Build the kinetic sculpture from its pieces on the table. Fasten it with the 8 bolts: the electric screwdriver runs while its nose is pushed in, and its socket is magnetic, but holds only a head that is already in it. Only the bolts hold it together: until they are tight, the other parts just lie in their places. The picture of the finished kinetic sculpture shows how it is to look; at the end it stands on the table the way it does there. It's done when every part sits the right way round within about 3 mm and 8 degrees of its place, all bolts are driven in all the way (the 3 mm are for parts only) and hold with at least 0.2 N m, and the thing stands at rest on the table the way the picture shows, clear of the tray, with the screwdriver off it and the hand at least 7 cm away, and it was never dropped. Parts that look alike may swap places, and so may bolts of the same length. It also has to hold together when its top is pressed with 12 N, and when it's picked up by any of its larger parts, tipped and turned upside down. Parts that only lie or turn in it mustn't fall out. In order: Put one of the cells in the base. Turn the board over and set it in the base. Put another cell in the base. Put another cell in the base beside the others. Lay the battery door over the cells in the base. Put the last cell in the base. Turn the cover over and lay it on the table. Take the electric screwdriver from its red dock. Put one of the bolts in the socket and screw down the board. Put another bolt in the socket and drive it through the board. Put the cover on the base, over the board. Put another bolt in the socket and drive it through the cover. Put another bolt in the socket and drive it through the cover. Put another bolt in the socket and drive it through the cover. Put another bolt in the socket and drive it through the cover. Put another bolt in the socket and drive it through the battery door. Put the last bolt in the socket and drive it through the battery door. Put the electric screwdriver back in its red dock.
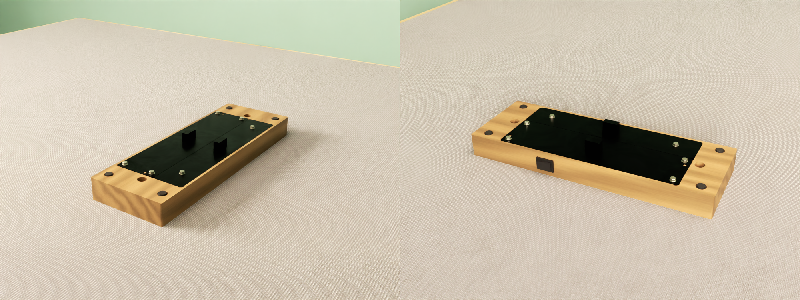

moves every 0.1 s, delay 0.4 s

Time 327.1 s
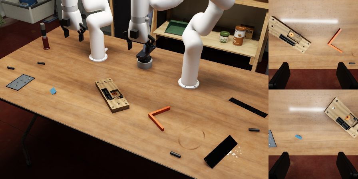C536 R419685619500600500588500452089e415629725 L505684583500600500588500452089e604626624

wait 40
L500500499500499500500
L499501496500496500500
L497502491499491500500
L496503486499485500500
L495504481499480500500
L494506473498474500500e479495505
L494508468498469500500
L495511462498465500500
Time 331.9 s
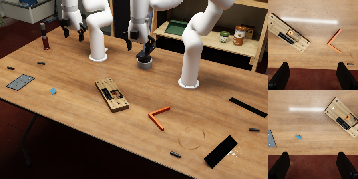C536 R419685619500600500588500452089e415629725 L505685581500600499591500458089e602626624

L497513456497461500500e470497498
L500518451497458500500
L502520448498456501500
L508525442498452501500
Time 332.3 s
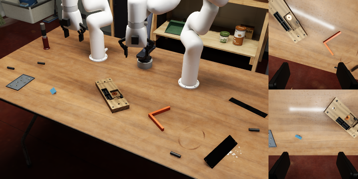C536 R419685619500600500588500452089e415629725 L502687571501600497600499493089e594624626

L511528441497451502500
L517531440497451502500
L522533441498451502500e478509471
L528536442499451502500
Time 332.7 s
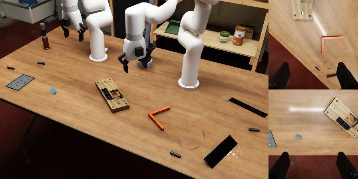C536 R419685619500600500588500452089e415629725 L502694551503600495586499552089e581623622

L531538445499452503500e489513464
L533537449499455503500
L537537453499456503500e498515466
L537535459499459502500
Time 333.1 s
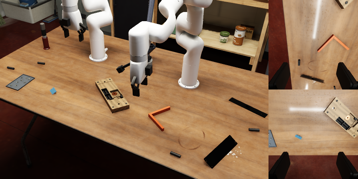C536 R419685619500600500588500452089e415629725 L508707525505600496529503596089e568626612

L535533465500464502500e505514471
L532530472500469503500
L531526476499473502500e508511480
L523520482499479502500
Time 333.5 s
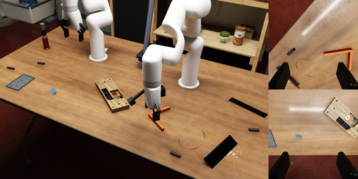C536 R419685619500600499588500452089e415629725 L522723503504600498462503593089e564632597

L517515488500485501500
L511509492500490501500
L505504497
hold
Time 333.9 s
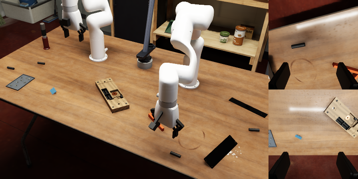C536 R419685619500600500588500452089e415629725 L536736490502600500423501564089e566638586

hold
L500500500500500500500
hold
hold
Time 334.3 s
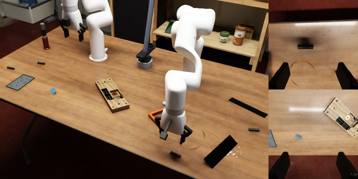C536 R419685619500600500588500452089e415629725 L541740487500600501414500551089e566640582

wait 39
R500497500 L501501500500500500473
R500491500 L504503498
R496493499499501501473 L509508496
R488512498498503503500 L513518493
R481532497497506505500 L513523492
R481542495495509508500 L508520495e504508490
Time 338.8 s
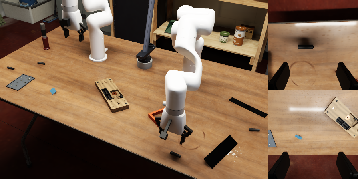C536 R419685619500600500588500452089e415629725 L541740487500600500414500551089e566640583

R481547494492511511500 L502511497
R481550495490512512500 L499505499
R479550496490512511500
R480549496489511511500
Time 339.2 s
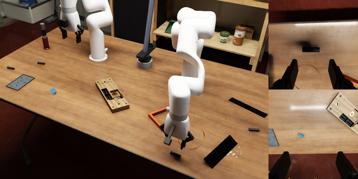C536 R415689618496600497586502448083e416629726 L546747484500600501414500551062e567643579

R482548497489511511500
R483550498488511510500
R483551498487511510500
R482549497487511510500
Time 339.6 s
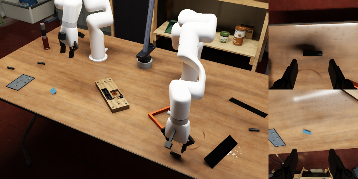C536 R406709615480597489575508434062e419628727 L546750483500600501414500551062e568644577

R482549496488509509500
R481546495490507506500
R482539496492505504500
R487527496
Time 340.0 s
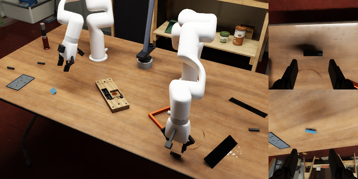C536 R398729614463590479561507421062e427625718 L546750483500600500414500551062e568644578

R493516497
hold
R500502500
hold
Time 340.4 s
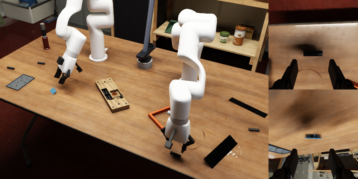C536 R391748612451582472551501414062e432624694 L546750484500600500414500551062e568644578

hold
hold
hold
hold
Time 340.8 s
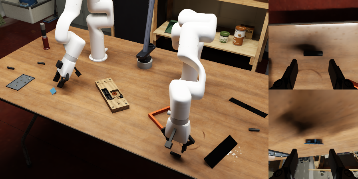C536 R389752611451582471551500414062e433626688 L546750483500600500414500551062e568644578

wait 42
R498502499 L500504499
R496506497 L500509499
R495509497500501500500 L500515500
R495510496 L501517500
R494510496e504507481 L501517501
R493510495500501500500 L501514501499500500480
R494509496 L500508500
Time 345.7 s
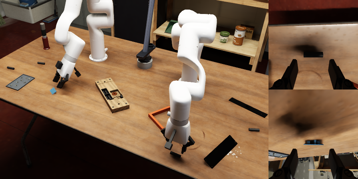C536 R388753611451582471551500414062e433626686 L546752483500600501414500551062e567645577

R495508497
R497505499
hold
hold
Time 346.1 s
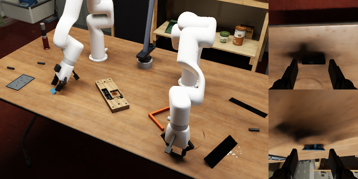C536 R385757609450582472550500413062e434629678 L546758483500600500414500551062e567647575

R500500500500500500483 L500500500500500500493
L500500500500500500504
hold
hold
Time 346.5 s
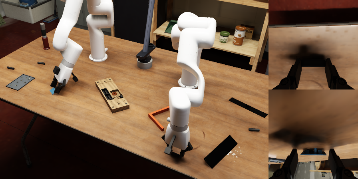C536 R384760608450582472549500413062e434630675 L546759483500600500414500551048e567647575

hold
hold
hold
R500500500501500498500
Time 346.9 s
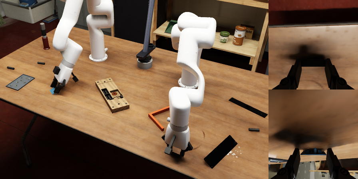C536 R384760608450582472549500413050e434630675 L546759483500600500414500551048e567647575

R500499500502500496500
R499498499504500493500 L500497500
R499497498505500491500 L500494500
R497496497506500489500 L500491500
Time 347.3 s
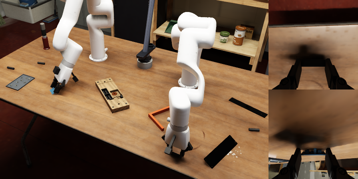C536 R384760608450582472550500413049e434630675 L546759483500600500414500551048e567647574

R496495497506500488500 L500492500
R495495499506500487500 L500492500
R496496500507500487500 L500494500
R496496498508500485500e484500506
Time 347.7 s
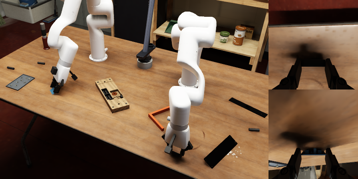C536 R384759608459589478549501413049e433630676 L546757483500600500414500551048e567647575

R498496497509500484500
R496497498509500483500
R498498497509500483500
R496498497509500483500
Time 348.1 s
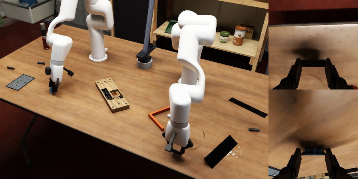C536 R382757607477596487549501413049e427629680 L546754483500600500414500551048e567646576

R496499497509500483500
R495500498510500484500
R494500497510500484500
R495500497510500483500
